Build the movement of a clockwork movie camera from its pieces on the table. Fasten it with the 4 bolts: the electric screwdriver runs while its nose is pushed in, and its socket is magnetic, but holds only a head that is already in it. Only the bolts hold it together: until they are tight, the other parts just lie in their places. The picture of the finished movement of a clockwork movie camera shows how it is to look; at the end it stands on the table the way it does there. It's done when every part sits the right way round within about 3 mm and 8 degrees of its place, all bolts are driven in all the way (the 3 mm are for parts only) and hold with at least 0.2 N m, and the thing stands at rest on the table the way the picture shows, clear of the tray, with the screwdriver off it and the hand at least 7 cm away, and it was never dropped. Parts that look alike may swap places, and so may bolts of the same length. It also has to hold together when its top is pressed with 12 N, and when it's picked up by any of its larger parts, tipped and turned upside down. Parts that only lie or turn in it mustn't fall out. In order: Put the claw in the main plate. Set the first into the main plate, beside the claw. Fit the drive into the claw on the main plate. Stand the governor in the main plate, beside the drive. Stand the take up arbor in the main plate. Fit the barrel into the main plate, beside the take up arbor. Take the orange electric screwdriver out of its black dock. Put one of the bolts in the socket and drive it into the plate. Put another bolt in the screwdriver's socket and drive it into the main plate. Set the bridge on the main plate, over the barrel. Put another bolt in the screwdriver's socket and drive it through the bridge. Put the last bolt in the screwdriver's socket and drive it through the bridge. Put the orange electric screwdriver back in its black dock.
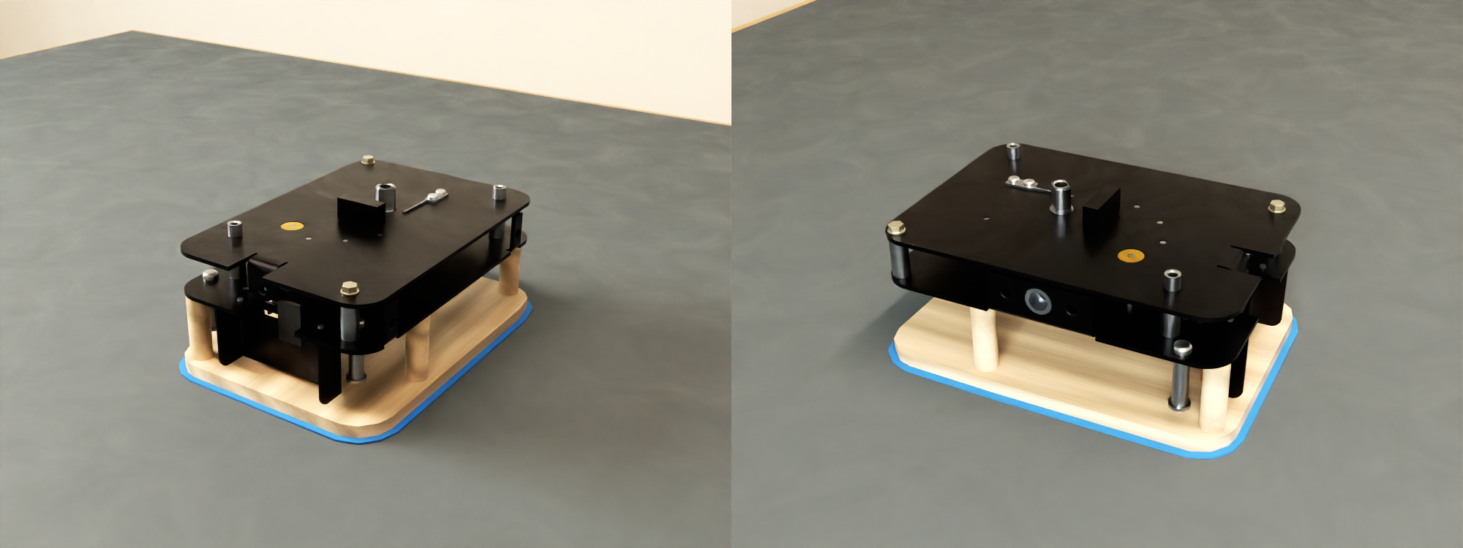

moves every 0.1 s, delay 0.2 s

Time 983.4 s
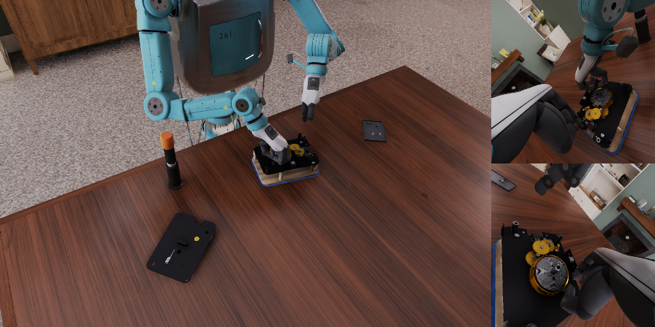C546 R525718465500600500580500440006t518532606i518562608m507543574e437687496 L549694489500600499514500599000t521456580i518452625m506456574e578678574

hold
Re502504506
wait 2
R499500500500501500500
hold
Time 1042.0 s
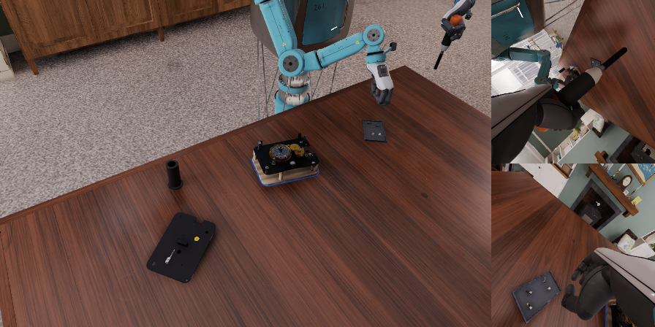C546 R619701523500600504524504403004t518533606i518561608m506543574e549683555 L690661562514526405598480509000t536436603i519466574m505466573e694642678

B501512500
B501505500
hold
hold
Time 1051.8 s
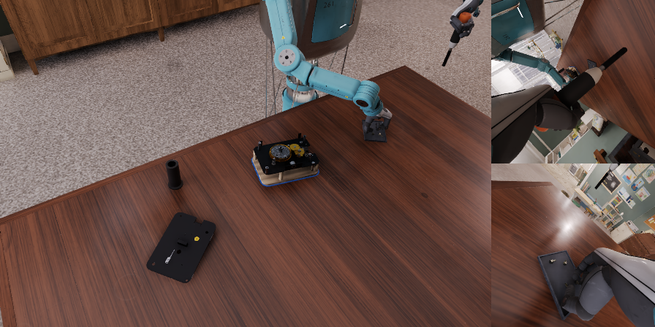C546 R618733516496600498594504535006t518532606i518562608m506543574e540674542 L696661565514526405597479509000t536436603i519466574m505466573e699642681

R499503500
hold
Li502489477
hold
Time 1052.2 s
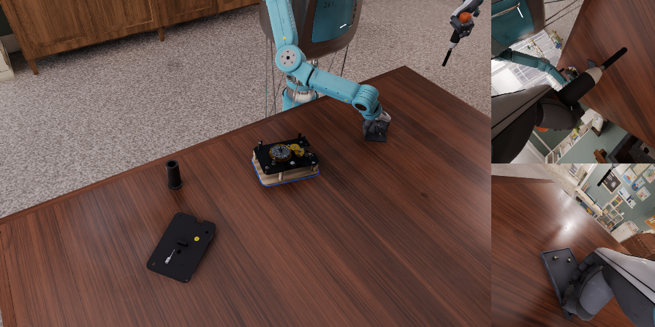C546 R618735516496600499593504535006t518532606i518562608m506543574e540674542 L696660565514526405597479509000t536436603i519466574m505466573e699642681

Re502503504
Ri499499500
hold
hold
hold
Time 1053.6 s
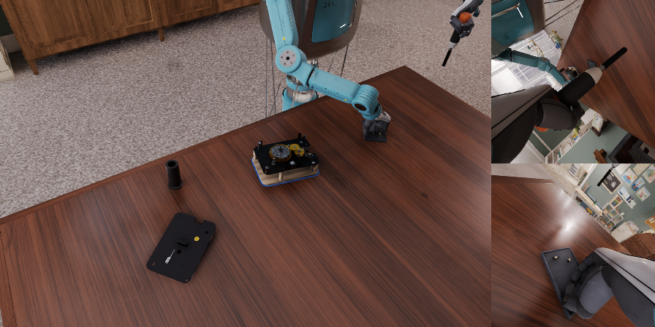C546 R618735516496600499593504535000t518536606i519558608m506543574e541675543 L696661565514526405597480509000t536436603i520466574m505466573e699642681

Rt500501500i500495500
Rt500502500i500496500
Rt500503500
Rt500504500
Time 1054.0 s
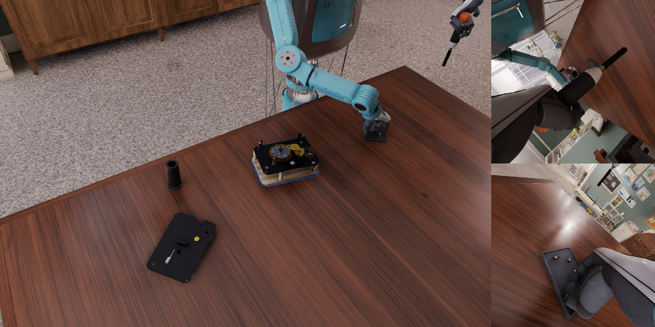C546 R618735516496600499593504535000t518538606i519553608m506543574e541675543 L696661565514526405597479509000t536436603i520466574m505466573e699642681

Rt500501499i500498499
Rt501502497i501496497m500500497
hold
Rt500504498i501495497m500500497
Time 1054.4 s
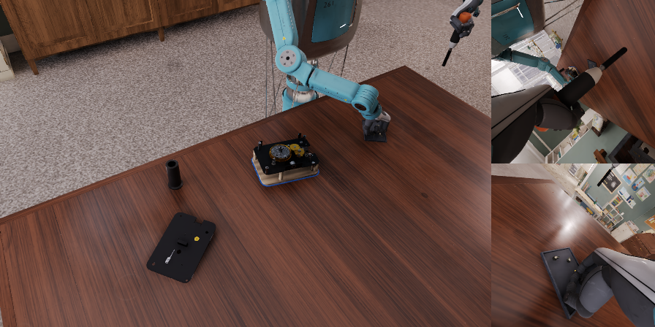C546 R618735516496600499593504535000t518538606i519552608m506543573e541675543 L696661565514526405597479509000t536436603i520466574m505466573e699642681

Ri501496498m500500497
Rm500500497
Rm500500497
Rm500500497
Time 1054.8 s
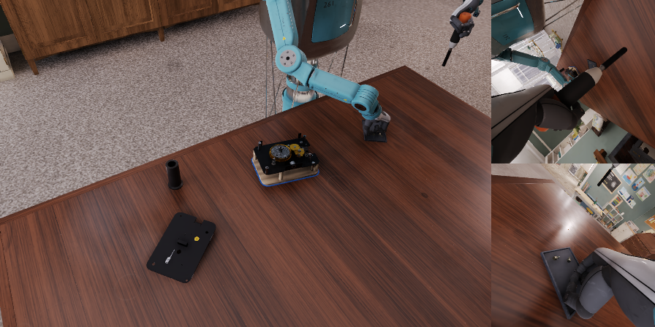C546 R618735516496600499593504535000t518538606i520552608m506543569e541675543 L696661565514526405597479509000t536436603i520466574m505466573e699642681

Rm500500497
Rm500500497
Rm500501498
Rm500501498
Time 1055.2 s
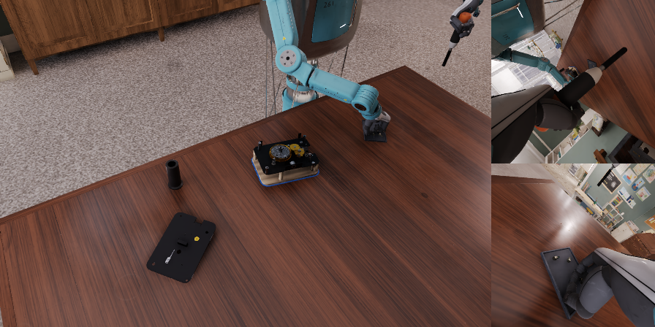C546 R618735516496600499593504535000t518538606i520552608m506543565e541675543 L696661565514526405597479509000t536436603i520466574m505466573e699642681

hold
Rm500501499 Li501489477
hold
Lm502492478
hold
hold
Lm501492478
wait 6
R500497500 L497499498
R500490500 L491499495i502489477
R500482500499500500500 L483498490501501500500
R499477500497501499500t501504498 L476497485501502500500
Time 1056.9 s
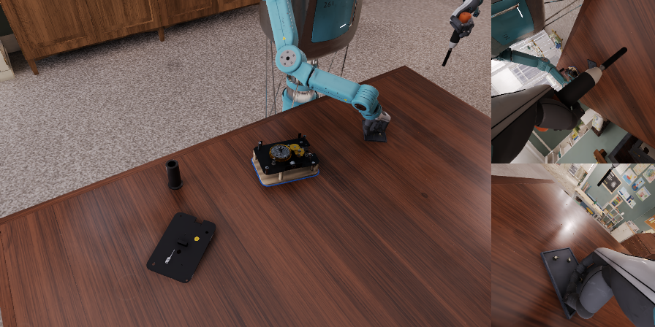C546 R618734516496600499593504535000t518538606i520552608m506545563e540675543 L696660565514526405597480509000t536436603i519466574m506466573e699643680

R498478502492502499500 L469496481500502500500
R496485503487503498500 L463495477500502500500
R495491505485504497500i500495497 L460494475501503500500m500492478e503504472
R495494505484504497500 L460493474501503500500
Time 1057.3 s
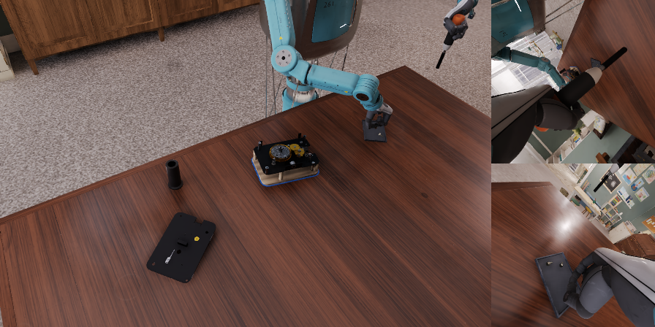C546 R618725516497599490594506533000t518538606i520552608m506545563e533675542 L684659557512526404598479506000t536436603i520466574m506466573e700646673

R496495505483504497500 L460493474501502500500
R496495505483504497500 L459494474501502501500
R496496505483504497500 L459494474500503501500e497501463
R496496505483504497500 L460494474500503500500
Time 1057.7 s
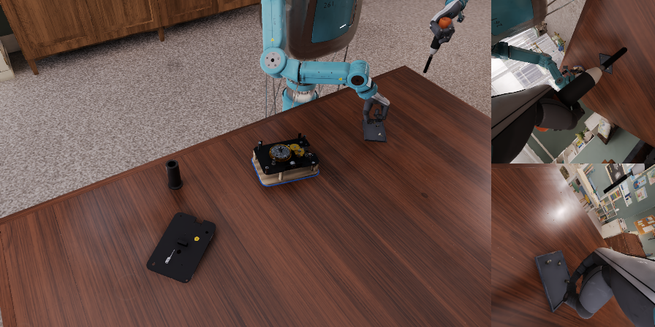C546 R616722517500594466596509525000t518538606i519552608m506545563e525679546 L667657546508527404598479503000t536436603i519466574m505466572e700648658

R496496504483504497500 L461494474501503500500m501492478
R497496504483504497500 L461495475501503500500
R497496505483505498500 L461495475
R496496505483505498500 L461495476500502500500
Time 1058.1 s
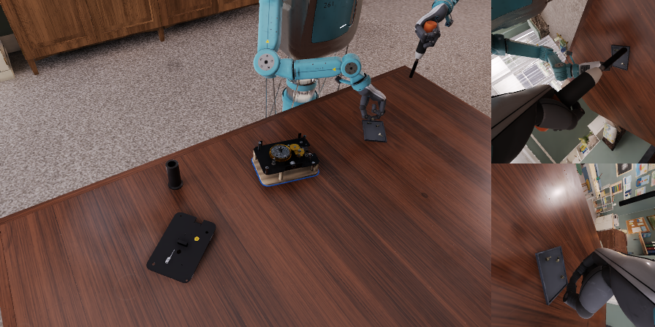C546 R614720518502582443598509517000t518538606i519552608m506545563e520684551 L649655534504526404598480498000t536436603i519466574m505466572e697648641

R496496504483504497500 L460495476501503500500
R496496504483504497500 L460495475501503500500
R496495504483504497500 L460495474
R496496504482504497500 L461494474500502500500
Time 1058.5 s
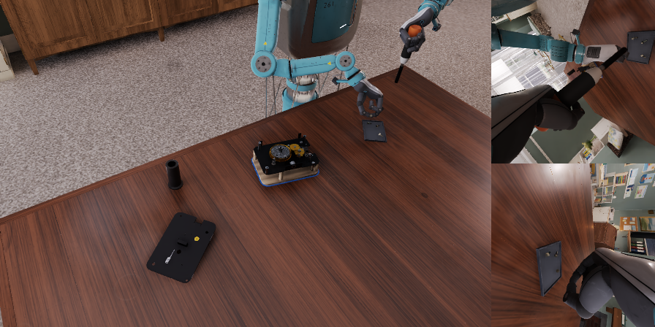C546 R613717519500566424599508508000t518538606i519552608m506545563e518689559 L632653523500527404598479495000t536436603i519466574m505466572e689649624

R497496504482505497500 L463494476500503500500
R497497504483505498500 L468495480i502489478
R496497503483504498500 L477496486501501500500
R496496503483504497500 L485498491501501501500
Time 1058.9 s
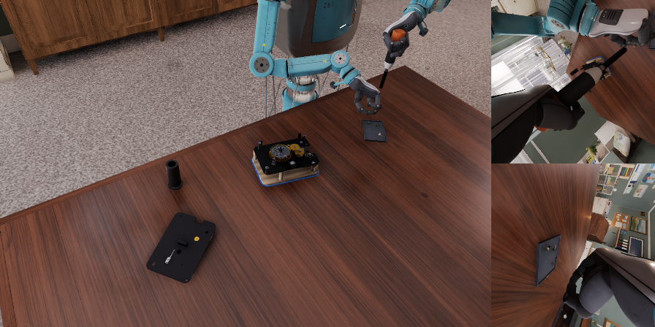C546 R611715520497544410600505499000t518538606i519552608m506545563e517693569 L615651512497526404597479491000t536436603i519466574m505466572e678647610

R497497502486503498500 L491499494
R499498502490502499500
R499499501494501499500
hold
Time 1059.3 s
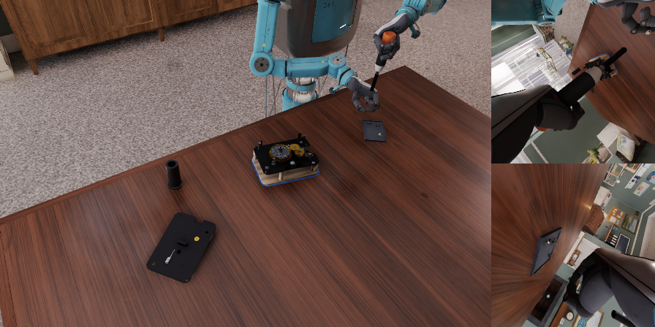C546 R610713521494524403600501494000t518538606i519552608m506545563e517695574 L609650508496526404598480490000t536436602i519466574m505466572e674647607

hold
hold
hold
hold
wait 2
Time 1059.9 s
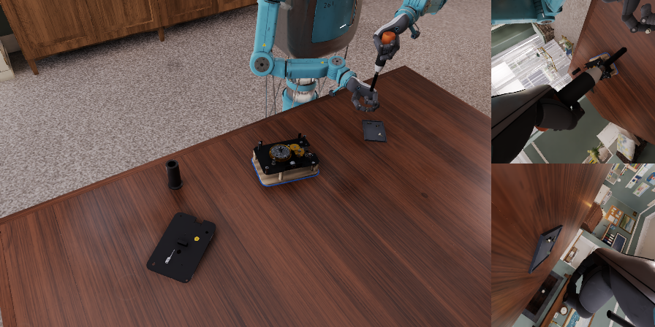C546 R610712521493521402600500493000t518538606i519552608m506545563e517695575 L609650508496526404598480490000t536436602i519466574m505466572e674647607

hold
hold
hold
Rt500503499
hold
Li502489479
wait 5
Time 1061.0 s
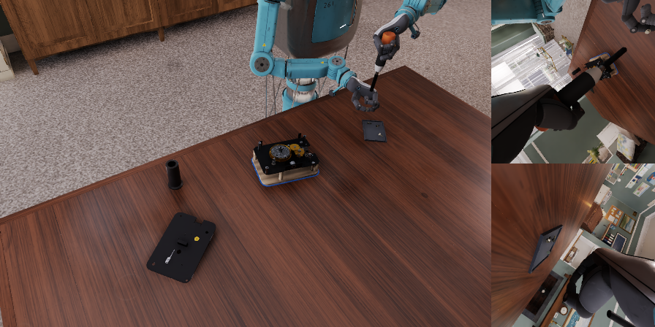C546 R610712521493521402600500493000t518538606i519551608m506545563e517695575 L609650508496526404598480490000t536436602i519466574m505466572e674647607

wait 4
Lm502492479
hold
Rt499504498
hold
hold
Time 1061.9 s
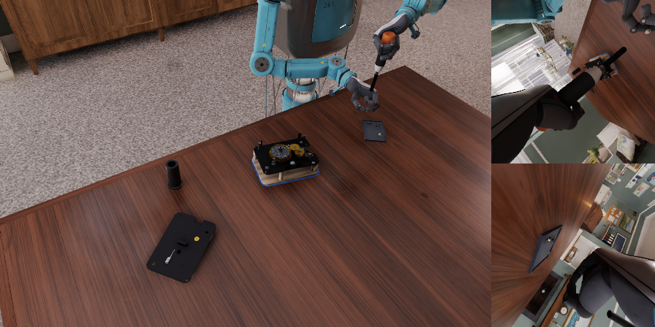C546 R610712521493521402600500493000t518538606i519551608m506545563e517695575 L609650508496526404598480490000t536436602i520466574m506466572e674647607

hold
Lm501492478
hold
hold
Li501489479
hold
Lm500492479
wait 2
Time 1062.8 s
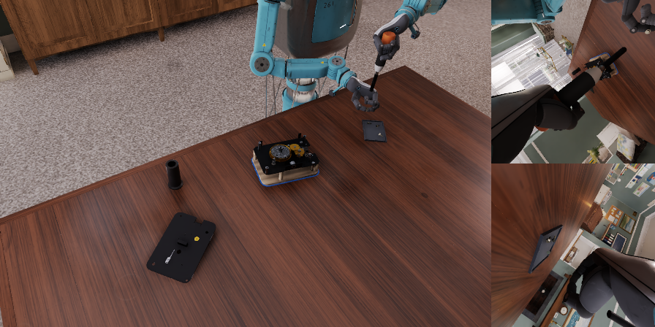C546 R610712521493521402600500493000t518538606i519551608m506545563e517695575 L609650508496526404598480490000t536436602i519466574m505466572e674647607

hold
hold
hold
hold
Li502489479
hold
Lm501492479
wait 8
Li502489480
hold
hold
hold
hold
hold
R500500500500501501500 L500500500
R500500500501503502500 L501504501501498500500
R500499500502504504500 L503511501501495500500
R500499501502504504500 L505518501501492499500m502492479
R500500501502504503500 L505523501501490500500
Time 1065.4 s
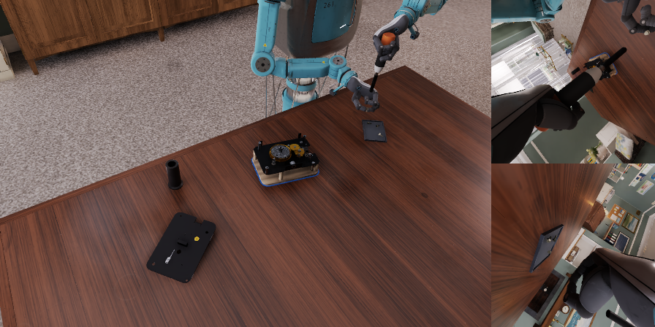C546 R609712521489522403599503490000t517538606i519551608m506545563e519695575 L609652508499527404598480494000t536436602i519466574m505466572e674648607

R500501500501503502500t501503498 L505523502500490500500
L504520502500491500500
L503515501501494500500
L501511500501497500500m501492479
